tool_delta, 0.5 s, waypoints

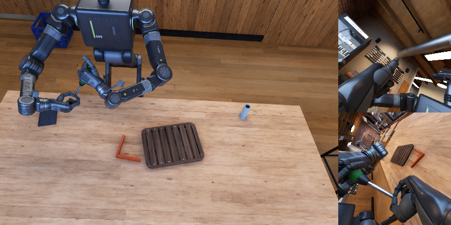R -415 902 780, 48 11 87, 78 40 -49, 0, tips 18 40 106, 20 53 107, 6 45 63, -10 43 56, -22 41 51. L -336 724 844, -30 -20 93, 71 60 36, 0, tips 65 -95 79, 22 -34 67, 5 -31 64, -11 -27 59, -28 -39 73. Base. Camera 1881, 4 79 61, 100 -6 0

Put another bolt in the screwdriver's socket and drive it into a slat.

R495498499489500498501t501505498i500496497r500500500l501500500 L499499501500500500500t499499500i500498495m500496494r499498497l500500497 B500500500
